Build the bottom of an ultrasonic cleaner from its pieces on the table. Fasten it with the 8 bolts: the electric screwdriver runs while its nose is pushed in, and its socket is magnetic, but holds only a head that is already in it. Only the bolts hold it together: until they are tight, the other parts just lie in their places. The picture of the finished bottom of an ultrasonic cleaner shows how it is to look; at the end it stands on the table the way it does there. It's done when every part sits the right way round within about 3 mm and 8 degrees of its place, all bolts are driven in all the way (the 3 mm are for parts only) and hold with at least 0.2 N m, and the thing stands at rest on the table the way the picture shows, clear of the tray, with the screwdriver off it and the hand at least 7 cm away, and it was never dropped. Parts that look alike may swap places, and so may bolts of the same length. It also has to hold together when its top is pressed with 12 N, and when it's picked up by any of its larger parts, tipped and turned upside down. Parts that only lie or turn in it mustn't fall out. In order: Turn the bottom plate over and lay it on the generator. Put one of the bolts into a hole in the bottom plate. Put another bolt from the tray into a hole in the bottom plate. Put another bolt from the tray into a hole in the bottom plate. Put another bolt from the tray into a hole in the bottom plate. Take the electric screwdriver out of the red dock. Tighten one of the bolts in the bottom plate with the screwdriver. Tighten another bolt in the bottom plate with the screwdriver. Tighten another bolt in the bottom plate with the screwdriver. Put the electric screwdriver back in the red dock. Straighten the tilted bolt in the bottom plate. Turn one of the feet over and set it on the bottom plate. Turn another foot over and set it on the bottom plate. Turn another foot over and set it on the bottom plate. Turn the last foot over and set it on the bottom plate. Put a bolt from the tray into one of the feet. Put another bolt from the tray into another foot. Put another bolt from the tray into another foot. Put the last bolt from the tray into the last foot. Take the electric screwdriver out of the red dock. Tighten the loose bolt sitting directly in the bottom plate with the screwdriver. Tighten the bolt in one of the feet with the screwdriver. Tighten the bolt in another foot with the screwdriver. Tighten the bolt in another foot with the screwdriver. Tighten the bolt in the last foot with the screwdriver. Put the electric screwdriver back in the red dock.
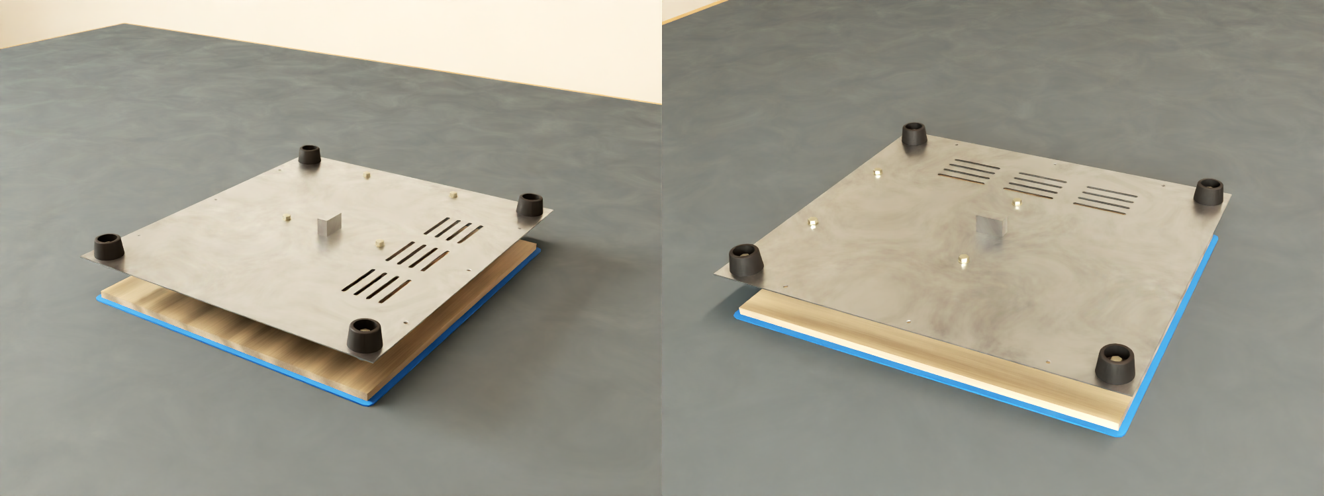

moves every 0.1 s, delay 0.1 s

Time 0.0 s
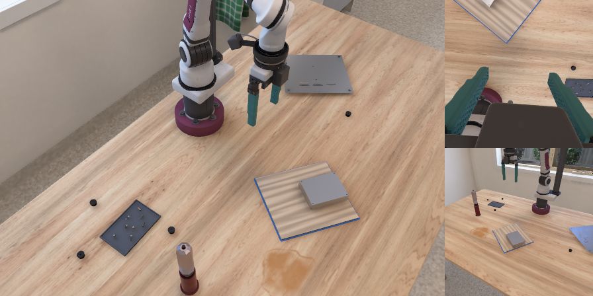C550 R522655409502600502439503421080

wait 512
R503503503501499500500
R508507509503498499500
R515514518506496498500
R521520527509494497500
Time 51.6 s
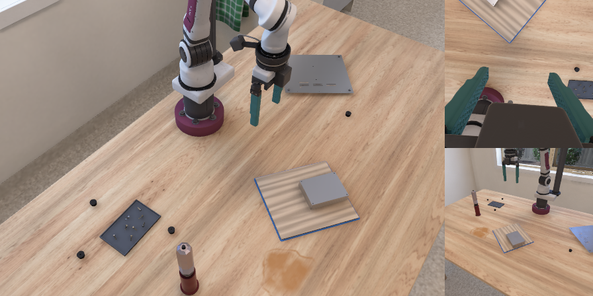C550 R524657412503600505440506420080

R524524534511493497500
R526525538512493496500
R526526540513493496500
R526525541513492496500
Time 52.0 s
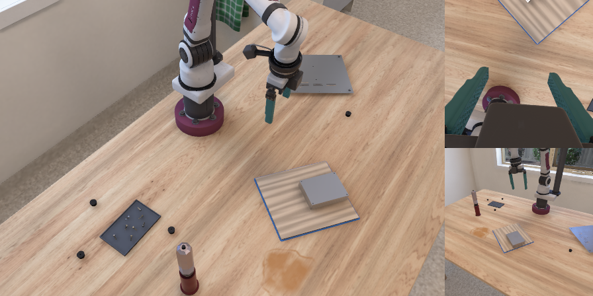C550 R534668425506598520449521417080

R526525541514492496500
R526525542514493496500
R526525542513493496500
R527525542513493496500
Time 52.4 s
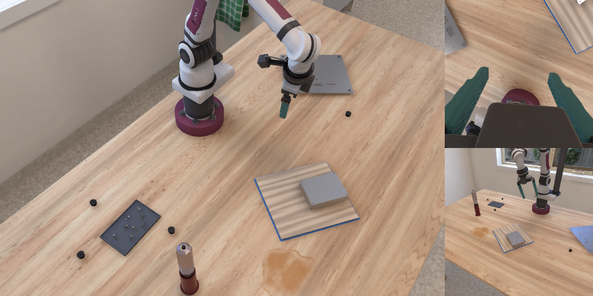C550 R545679441507592539459538417080

R528525542513493496500
R527524542513494496500
R526523541512494495500
R526522541512494495500
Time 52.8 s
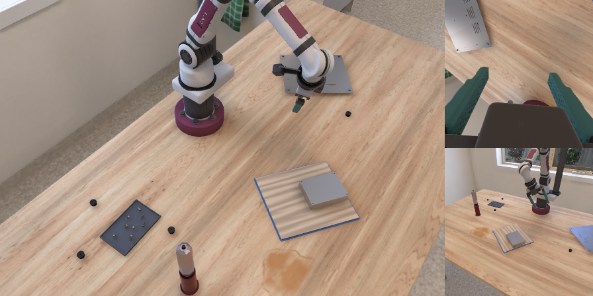C550 R556689458506584555469554421080

R526522540512494495500
R526523540512494496500
R526523540512494496500
R526523540512495495500
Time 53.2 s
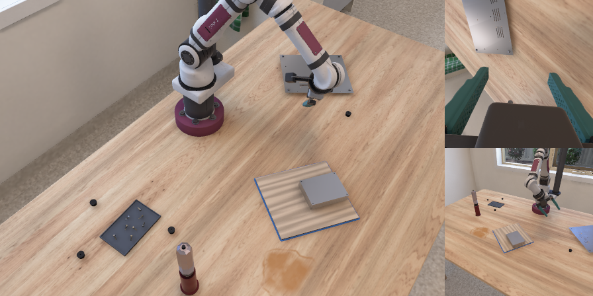C550 R567700474504573568479567429080

R525523540511495495500
R525524540511495495500
R524525539511496495500
R524525539511496495500
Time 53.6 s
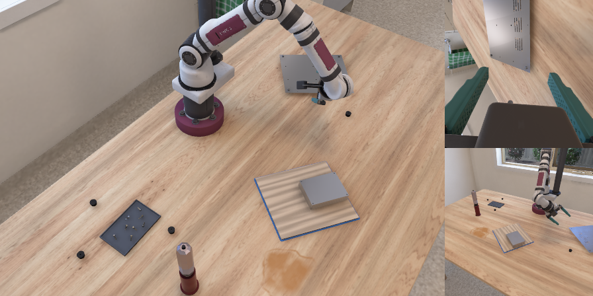C550 R578710491502561579489578439080

R524526539510496495500
R523526539510497494500
R519527538509498495500
R515527534507498496500
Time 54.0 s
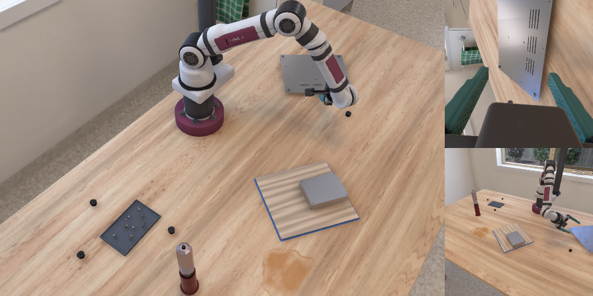C550 R587721507500549587498587451080

R510525527505499497500
R505521519
R502514511
R501507505
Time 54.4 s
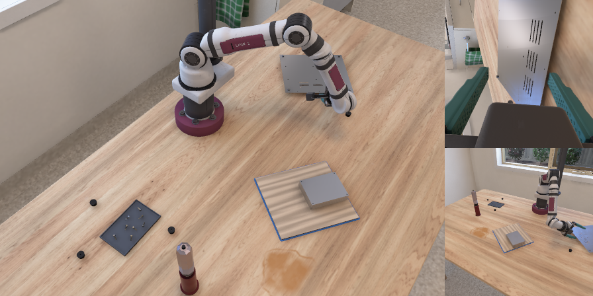C550 R591731517499544590501590456080

hold
hold
hold
hold
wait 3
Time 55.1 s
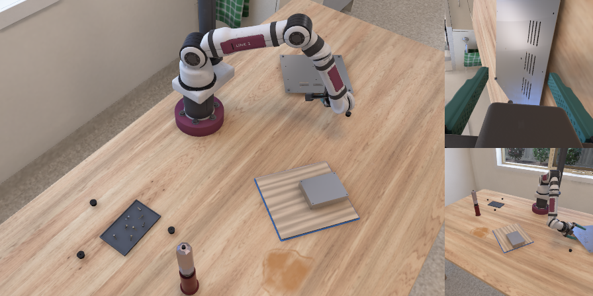C550 R591732517500544590501590456080

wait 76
R500501502
R499502504
R499503506
R500504506
R500505505
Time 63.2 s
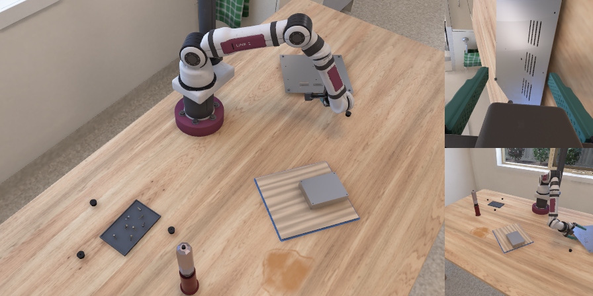C550 R591733519500544590501590456080

R500504503
R500503501
R500501500
hold
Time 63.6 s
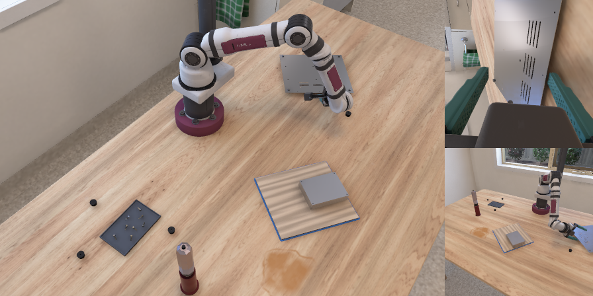C550 R591734520500544590501590456080

hold
R500500500500499500500
hold
R500500500500500500500
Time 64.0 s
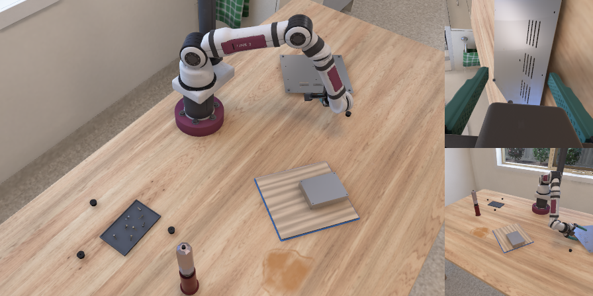C550 R591734520499544590501590456080

hold
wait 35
R500500501
R500501503501500500500
R500501505
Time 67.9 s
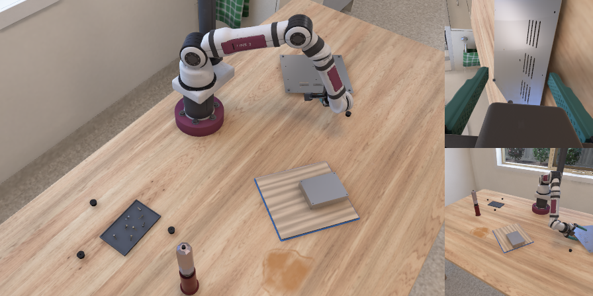C550 R591734520500544590501590456080

R500501505502500500500
R500500504504500500500
R500500502505500500500
R500500502507500500500
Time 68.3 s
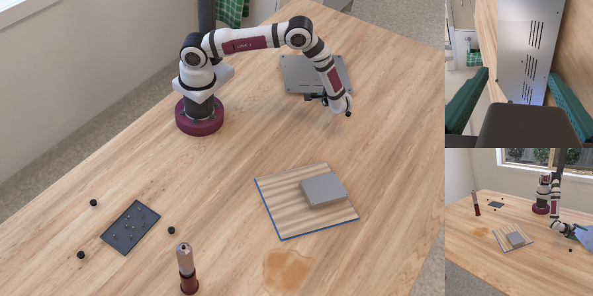C550 R591734522500541591501591459080

R499499502509500500500
R499499502510500500500
R499499502510500500500
R500499503510500500500
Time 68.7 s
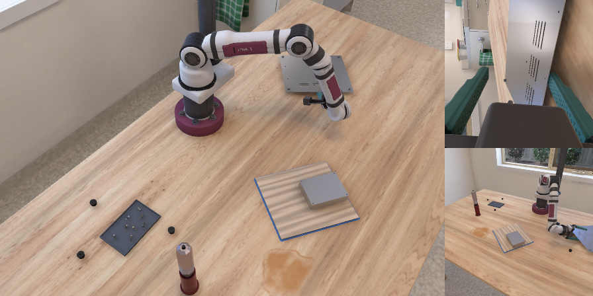C550 R590734522500530595501595470080

R500499504509500500500
R500499504507500500500
R500500504505500500500
R500500506
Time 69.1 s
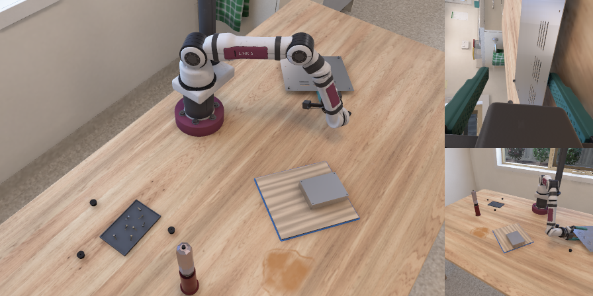C550 R590734524499520598501598480080

R500500509502501500500
R500500512
R500500513501500500500
R500500513
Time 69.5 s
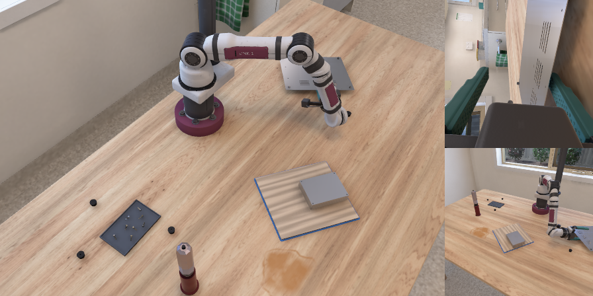C550 R590734528500517599501598483080

R499500512501500500500
R499500509
R500500504
hold
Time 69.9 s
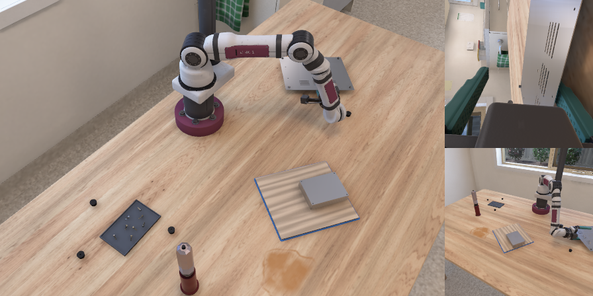C550 R590734532500516599501599484080

hold
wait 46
R500500500499500500486
R500500500498500500500
R500501500497500500474
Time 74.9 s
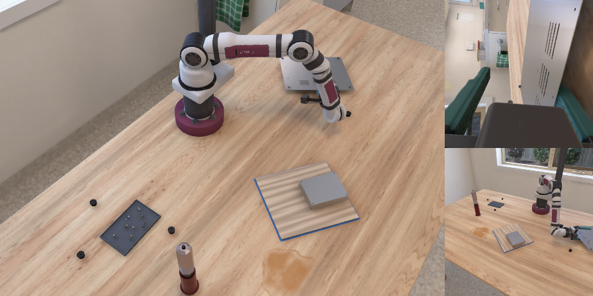C550 R590734532500517598501598483069

R500501500497500500500
R500500500497500500482
R501500499496500500500
R501500499496500500484
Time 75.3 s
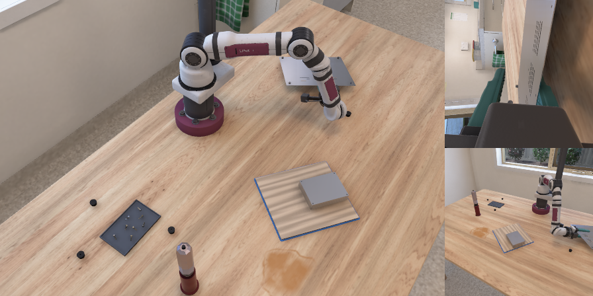C550 R590734531500522597501597478035

R500500500
R500500500499500500500
R500500500
hold
R500500500499500500489
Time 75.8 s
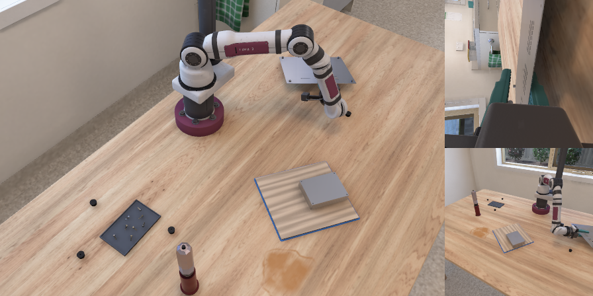C550 R590734531500524597501597476021

hold
hold
hold
R500500500500500500490
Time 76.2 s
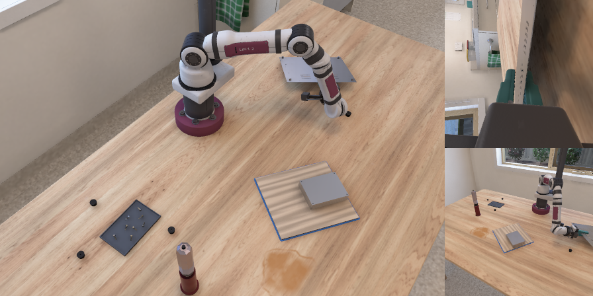C550 R590734531500525597501597475010

hold
hold
hold
hold
hold
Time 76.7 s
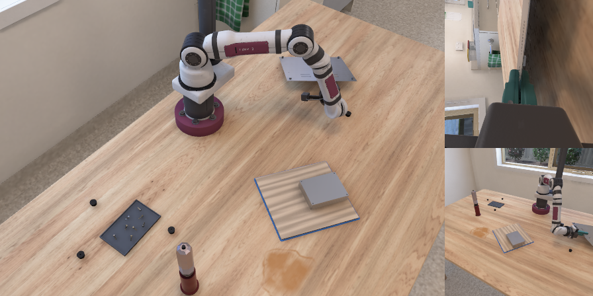C550 R590734531500524597501597476000

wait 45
R500496500
R500490500
R500485500
R500484500
R500488500
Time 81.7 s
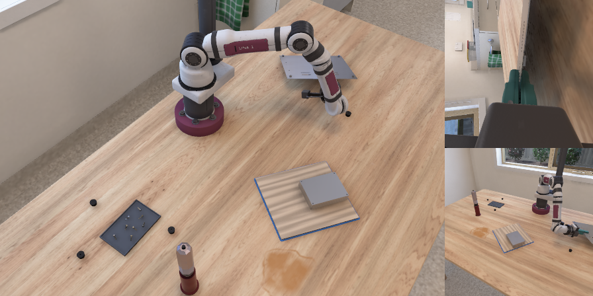C550 R590731531500526597501597474000

R500493500
hold
R500499500502500500500
hold
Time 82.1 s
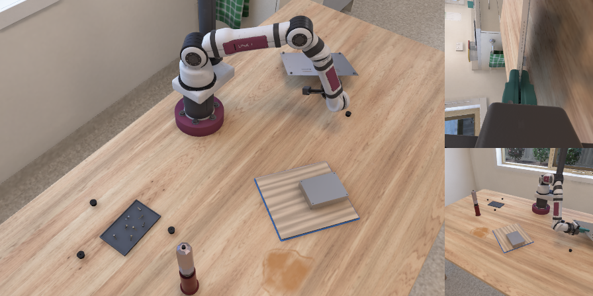C550 R590728531500526597501597474000

hold
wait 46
R500498500
R500491499502500500500
R500483498
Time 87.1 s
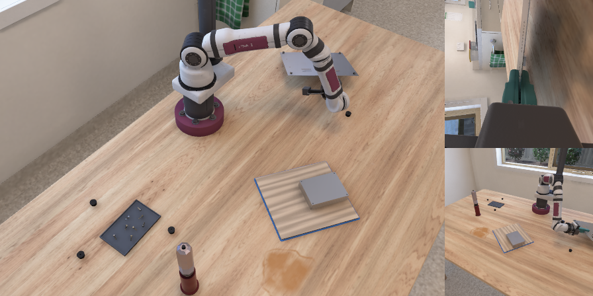C550 R590728531500525597501597475000

R499474495499501499500
R497468492496502500500
R495463485491504500500
R494460480488506501500
